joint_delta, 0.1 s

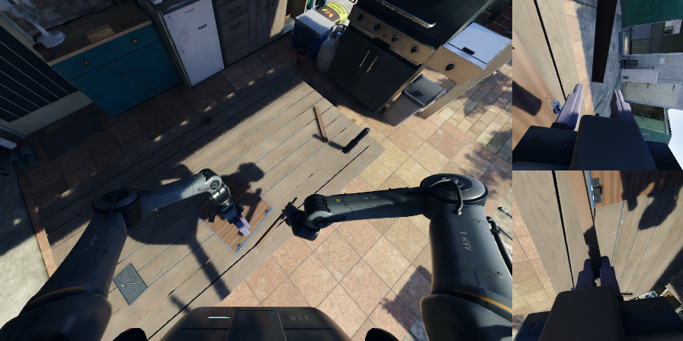R joints 68 39 -118 124 -51 -60 21, 333 -148 188, 42 3 -91, 58 76 30, 13. L joints 51 26 -98 74 -62 39 63, 247 43 154, -69 -59 -41, -50 -2 86, 44. Torso joints 677. Base. Head 0 69. Camera 216 0 944, 36 0 -93, 0 -100 0

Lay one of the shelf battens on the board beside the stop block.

R512505481507551503440487 L420545578526569501555500
